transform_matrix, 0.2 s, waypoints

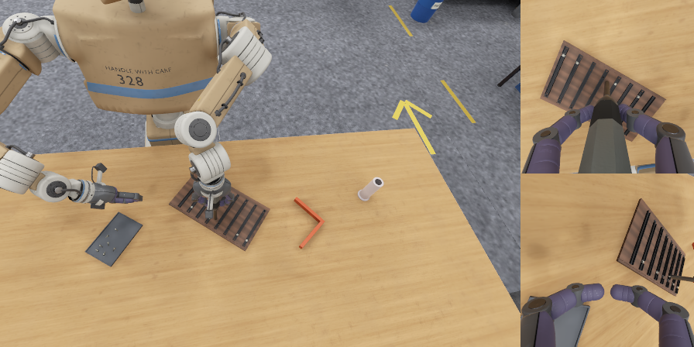R 401 -101 840, -10 60 -79, 26 79 56, 6, tips 0 -11 130, 0 11 131. L 487 132 933, -3 1 -100, -16 -99 0, 23, tips 0 19 145, 0 -21 146. Base. Camera 785 117 1637, -46 21 -86, 20 97 12
right matrix: -0.961 0.258 -0.101 0.401 0.148 0.787 0.600 -0.101 0.234 0.561 -0.794 0.840; gripper: 0.006; thumb: 0.000 -0.011 0.130; index: 0.000 0.011 0.131
left matrix: 0.986 -0.162 -0.027 0.487 -0.162 -0.987 0.009 0.132 -0.028 -0.005 -1.000 0.933; gripper: 0.023; thumb: 0.000 0.019 0.145; index: 0.000 -0.021 0.146
base: 0.000 0.000 0.000

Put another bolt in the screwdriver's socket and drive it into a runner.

right matrix: -0.994 -0.046 -0.097 0.418 -0.082 0.907 0.413 -0.123 0.069 0.419 -0.906 0.832; thumb: 0.000 -0.012 0.130
left matrix: 0.987 -0.162 -0.024 0.494 -0.162 -0.987 0.011 0.137 -0.025 -0.007 -1.000 0.921; gripper: 0.008; thumb: 0.000 -0.004 0.134; index: 0.000 0.013 0.130
